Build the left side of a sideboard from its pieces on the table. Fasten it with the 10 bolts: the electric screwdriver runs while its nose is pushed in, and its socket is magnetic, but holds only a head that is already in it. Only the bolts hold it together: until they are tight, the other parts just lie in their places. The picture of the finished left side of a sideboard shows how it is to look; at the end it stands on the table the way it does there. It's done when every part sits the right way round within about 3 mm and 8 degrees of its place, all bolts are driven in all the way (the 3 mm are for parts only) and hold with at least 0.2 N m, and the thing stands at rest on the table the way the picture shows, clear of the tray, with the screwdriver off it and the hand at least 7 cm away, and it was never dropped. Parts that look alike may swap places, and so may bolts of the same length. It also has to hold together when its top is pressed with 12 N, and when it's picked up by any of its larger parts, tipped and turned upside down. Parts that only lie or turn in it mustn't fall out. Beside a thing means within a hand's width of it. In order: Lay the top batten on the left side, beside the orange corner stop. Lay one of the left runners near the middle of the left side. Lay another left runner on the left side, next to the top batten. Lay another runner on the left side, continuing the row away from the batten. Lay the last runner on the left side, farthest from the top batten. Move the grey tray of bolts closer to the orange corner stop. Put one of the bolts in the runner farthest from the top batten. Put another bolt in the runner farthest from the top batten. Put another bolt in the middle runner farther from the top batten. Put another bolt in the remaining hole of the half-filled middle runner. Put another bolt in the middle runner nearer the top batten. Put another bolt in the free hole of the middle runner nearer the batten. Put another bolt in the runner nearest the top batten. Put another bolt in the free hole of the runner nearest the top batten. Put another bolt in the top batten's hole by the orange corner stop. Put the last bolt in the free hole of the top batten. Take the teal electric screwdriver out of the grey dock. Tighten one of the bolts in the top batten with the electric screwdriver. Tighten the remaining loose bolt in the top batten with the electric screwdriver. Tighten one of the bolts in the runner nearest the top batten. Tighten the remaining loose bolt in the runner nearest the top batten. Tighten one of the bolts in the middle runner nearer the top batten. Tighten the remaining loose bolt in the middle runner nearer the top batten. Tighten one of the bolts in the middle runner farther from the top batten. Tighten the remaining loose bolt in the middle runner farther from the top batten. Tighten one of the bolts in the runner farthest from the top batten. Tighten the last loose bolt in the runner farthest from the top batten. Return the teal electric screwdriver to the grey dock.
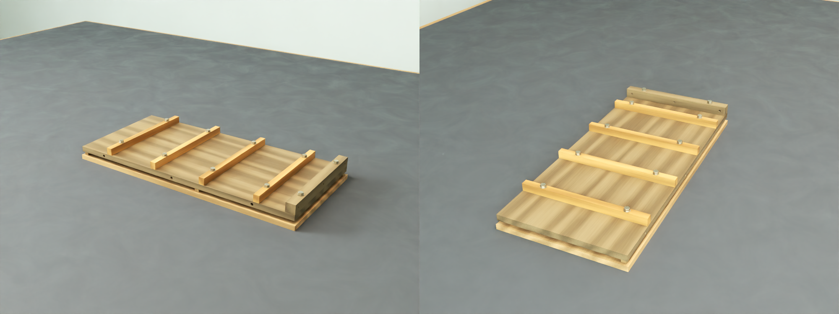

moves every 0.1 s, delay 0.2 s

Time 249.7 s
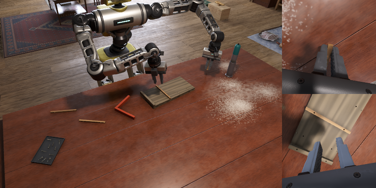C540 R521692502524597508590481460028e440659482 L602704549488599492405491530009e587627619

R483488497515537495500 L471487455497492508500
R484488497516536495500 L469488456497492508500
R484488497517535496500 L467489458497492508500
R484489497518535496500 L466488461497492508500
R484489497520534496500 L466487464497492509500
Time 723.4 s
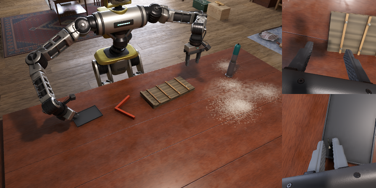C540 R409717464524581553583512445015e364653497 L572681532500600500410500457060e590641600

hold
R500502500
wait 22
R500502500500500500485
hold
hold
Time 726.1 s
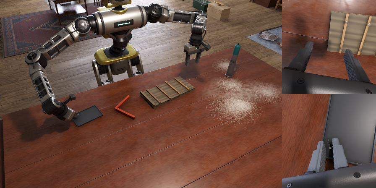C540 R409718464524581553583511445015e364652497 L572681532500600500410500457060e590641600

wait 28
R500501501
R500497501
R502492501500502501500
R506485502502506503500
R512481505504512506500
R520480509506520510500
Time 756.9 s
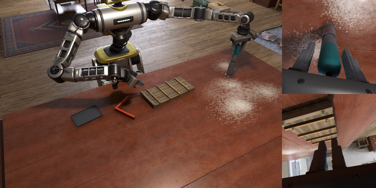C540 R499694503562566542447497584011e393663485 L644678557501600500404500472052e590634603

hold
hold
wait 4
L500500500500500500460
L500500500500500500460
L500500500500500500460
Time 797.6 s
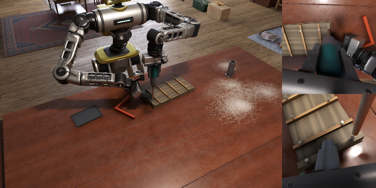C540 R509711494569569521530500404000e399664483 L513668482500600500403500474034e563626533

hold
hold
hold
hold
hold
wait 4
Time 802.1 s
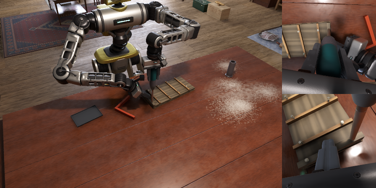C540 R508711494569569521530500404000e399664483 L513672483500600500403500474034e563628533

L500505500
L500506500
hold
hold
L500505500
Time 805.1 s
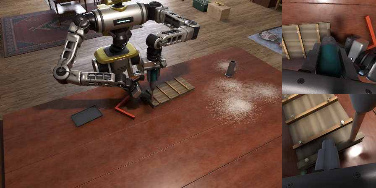C540 R508711494569569521530500404000e399664483 L513674483500600500403500474034e563629533

hold
hold
hold
L500506500
hold
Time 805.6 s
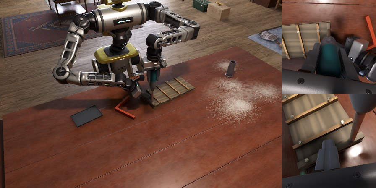C540 R508711494569569521530500404000e399664483 L513674483500600500403500474034e563629533

L500505500
hold
hold
hold
hold
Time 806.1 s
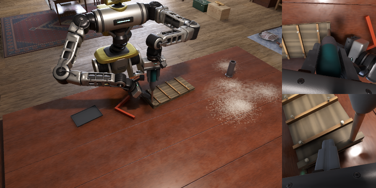C540 R508711494569569521530500404000e399664483 L513674483500600500403500474034e563629533

L500505500
hold
L500506500
hold
hold
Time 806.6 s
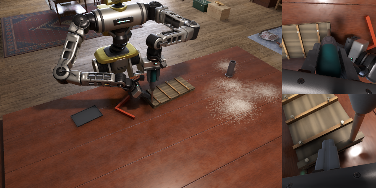C540 R508711494569569521530500404000e399664483 L513674483500600500403500474034e563629533

hold
hold
hold
hold
hold
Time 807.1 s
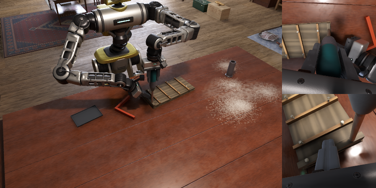C540 R508711494569569521530500404000e399664483 L513675483500600500404500474034e563630533

hold
hold
hold
hold
Le470580500
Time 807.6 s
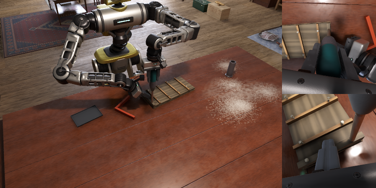C540 R508711494569569521530500404000e399664483 L513675483500600500403500474034e563630533

hold
hold
hold
hold
L500505500
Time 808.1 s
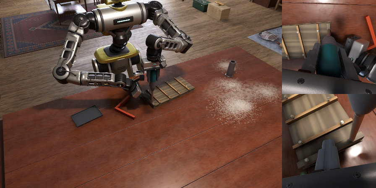C540 R509711494569569521530500404000e399663483 L513675483500600500403500474034e556649533

hold
hold
hold
hold
hold
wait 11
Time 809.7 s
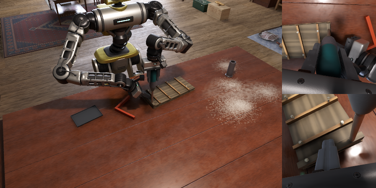C540 R508711494569569521530500404000e399663483 L513675483500600500403500474034e556649533

hold
hold
hold
hold
hold
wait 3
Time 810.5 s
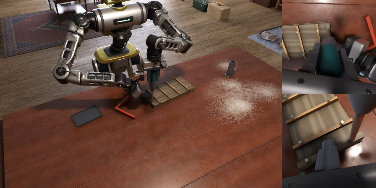C540 R508711494569569521530500404000e399663483 L513675483500600500403500474034e556649533

hold
hold
hold
hold
hold
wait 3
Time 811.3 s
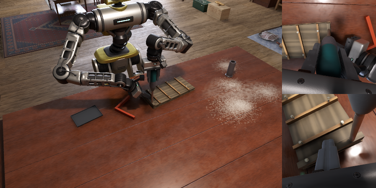C540 R508711494569569521530500404000e399663483 L513675483500600500403500474034e556649533

hold
hold
hold
hold
hold
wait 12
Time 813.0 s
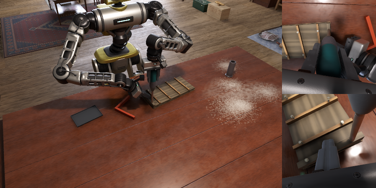C540 R508711494569569521530500404000e399663483 L513675483500600500403500474034e556649533

hold
hold
hold
hold
hold
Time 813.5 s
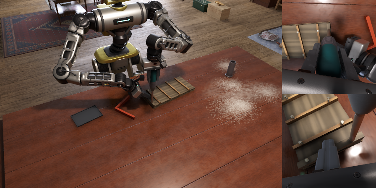C540 R508711494569569521530500404000e399663483 L513675483500600500403500474034e556649533

hold
hold
hold
hold
hold
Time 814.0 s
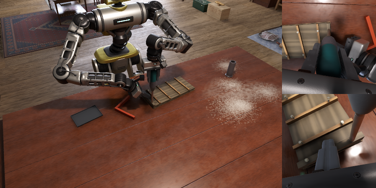C540 R508711494569569521530500404000e399663483 L513675483500600500403500474034e556649533

hold
hold
hold
hold
hold
hold
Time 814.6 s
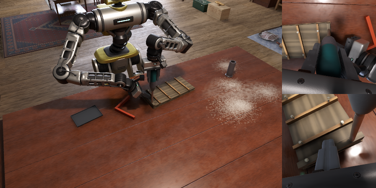C540 R508711494569569521530500404000e399663483 L513675483500600500403500474034e556649533

hold
hold
hold
hold
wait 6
L500504500
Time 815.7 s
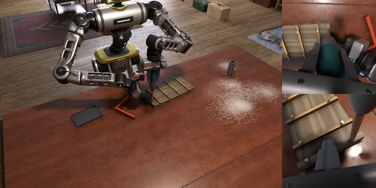C540 R508711494569569521530500404000e399663483 L513675483500600500403500474034e556649533

L500502500e503496501
L500498500
L500495500e504490499
L501491501e506486498
L501484502e507481498
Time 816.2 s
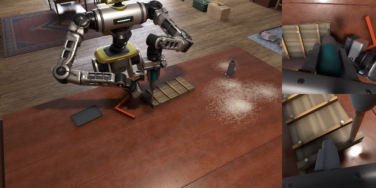C540 R509711494569569521530500404000e399663483 L513674483500600500403500474034e557646533

L504484504e510480501
L509488507e514482506
L508493516e518484510
L501496524e520483512
L489498529e515480509
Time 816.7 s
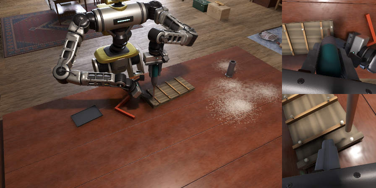C540 R508711494569569521530500404000e399663483 L515667486500600500403500474034e561639533

L478498531e508475504
L472499526e500473498
Re501501499 L472501517e494475493
L477501507
R498505500500500502500 L485501501e491494492
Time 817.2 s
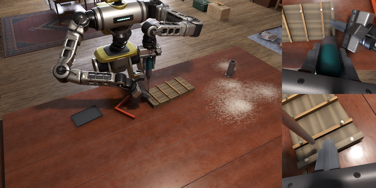C540 R508711494569570521530500404000e400662484 L506667500500600500403500474034e567627537

L492498498
hold
L500500499
hold
hold
hold
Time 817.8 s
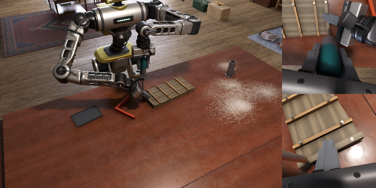C540 R509711494568570521530500405000e400662483 L500668501500600500403500474034e564623533

hold
hold
hold
hold
hold
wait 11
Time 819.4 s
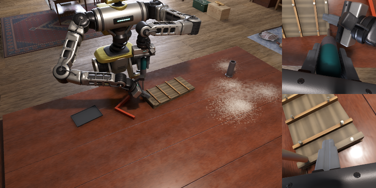C540 R509711494569570521530500405000e400662483 L500668501500600500403500474034e564623533

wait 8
L500500500
L500504503
L500508506
L500508505
hold
hold
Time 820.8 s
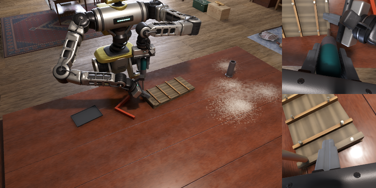C540 R509711494569570521530500405000e400662483 L500670503500600500403500474034e565625534

L500499500
hold
hold
hold
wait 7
L500501500
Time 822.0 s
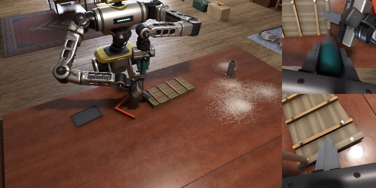C540 R509711494569570521530500405000e400662483 L500671503500600500403500474034e565625534

L500503500
L500503500
L500503500
L500504500
L500504500
L500504500
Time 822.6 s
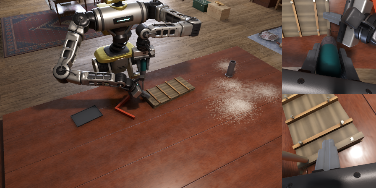C540 R508711494568570521530500405000e400662483 L500672503500600500403500474034e565625534

hold
L500504500
L500504500
hold
L500504500
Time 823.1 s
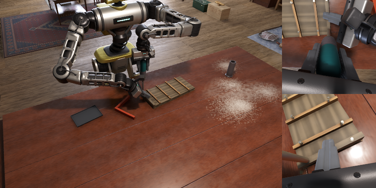C540 R508711494569570521530500405000e400662483 L500672503500600500403500474034e565626534

L500505500
hold
hold
L501504500
L501505500
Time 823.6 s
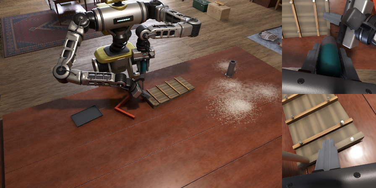C540 R508711494569570521530500405000e400662483 L500673503500600500403500474034e565626534

hold
hold
hold
L500505500
hold
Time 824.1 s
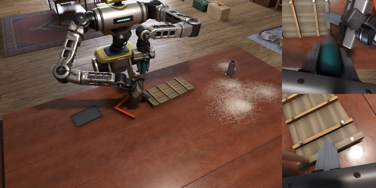C540 R508711494569570521530500405000e400662483 L500673503500600500403500474034e565626534

hold
hold
hold
L500505500
hold
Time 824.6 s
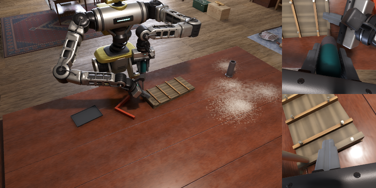C540 R508711494569570521530500405000e400662483 L500673503500600500403500474034e565626534

L500505500
hold
L500505501
hold
L501505500
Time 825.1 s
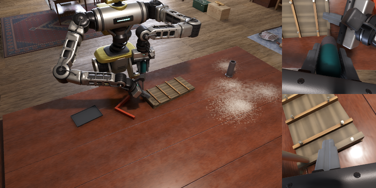C540 R508711494569570521530500405000e400662483 L500674503500600500403500474034e565626534

L501506500
hold
hold
hold
hold
